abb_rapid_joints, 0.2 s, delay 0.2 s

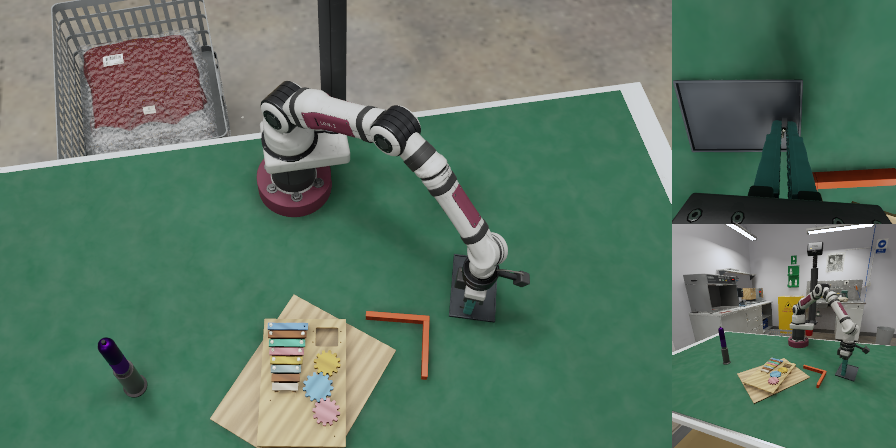R joints -41 56 78 -15 54 140, 368 319 19, 0 0 -100, 92 -39 0, 6. Camera 978 -49 1504, -50 7 -87, 16 99 -1
MoveAbsJ [-40.9,55.7,78.1,-14.9,54.1,139.7], vmax, fine, tool0;
g_MoveTo 5.9;

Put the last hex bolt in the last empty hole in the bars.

MoveAbsJ [-41.7,58.2,73.3,-18.4,60.3,139.5], vmax, fine, tool0;
g_MoveTo 7.2;
